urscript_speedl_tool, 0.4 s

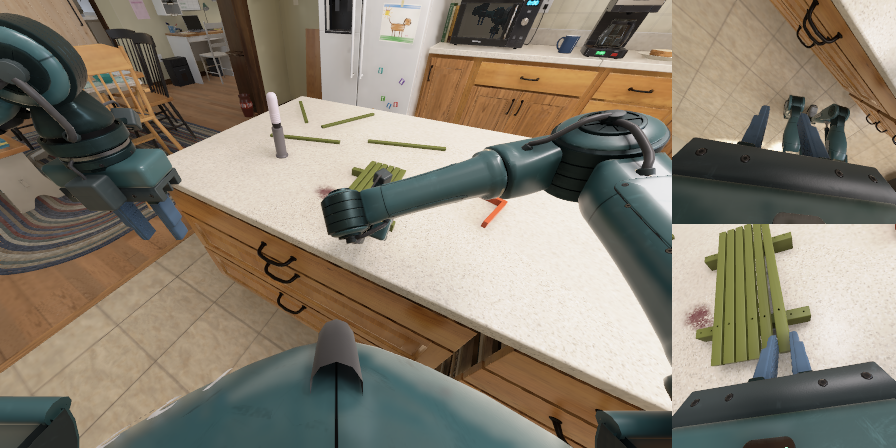R 81 370 375, 33 70 63, 89 1 -47, 17. L -264 246 234, 0 100 0, 100 0 0, 40. Base. Head 0 45. Camera 423, 0 71 71, 100 0 0

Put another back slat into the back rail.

speedl(in_tool([-0.014, 0.013, 0.014, 0.03, 0.09, -0.05]), a=5) # right
rq_move(255) # right
speedl(in_tool([0.000, 0.000, 0.000, 0.00, 0.00, 0.00]), a=5) # left
rq_move(162) # left
set_base([0.000, 0.000, 0.000])
set_head([0.00, 0.00])
